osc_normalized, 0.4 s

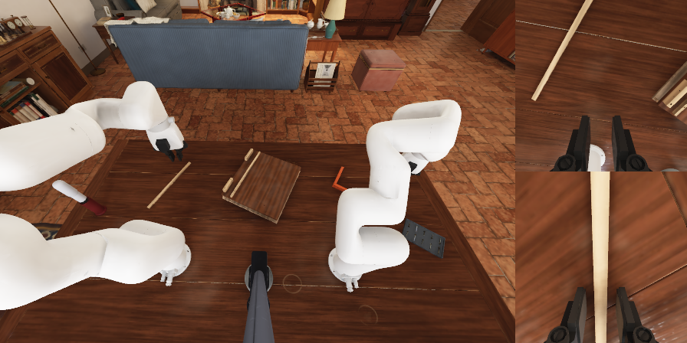R 483 -698 25, 0 0 -100, -59 -81 0, 29. L 389 337 242, 0 0 -100, 17 -99 0, 21. Camera -87 2 799, 59 2 -81, 3 -100 0

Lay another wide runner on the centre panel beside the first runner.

[-0.002, -0.002, -0.006, 0.000, 0.000, 0.000, 1.00, 0.000, 0.000, 0.000, 0.000, 0.000, 0.000, 0.53]
